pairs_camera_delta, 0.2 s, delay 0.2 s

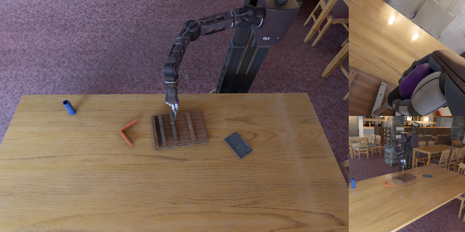R 9 -53 1153, 12 54 83, -8 84 -53, 22, tips 12 21 104, 19 54 105, 6 57 105, -9 36 47, -18 35 42. Base. Camera 1180, 2 -52 -85

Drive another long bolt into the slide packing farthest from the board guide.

position x=-2 y=+2 z=+0 rotation rx=+0.1 ry=+0.1 rz=-0.1 grip=-15 thumb thumb_x=+1 thumb_y=+16 thumb_z=-4 index index_x=-1 index_y=-6 index_z=-2 middle middle_x=-1 middle_y=-8 middle_z=-3 ring ring_x=+0 ring_y=+0 ring_z=+0 little little_x=+0 little_y=+0 little_z=+1
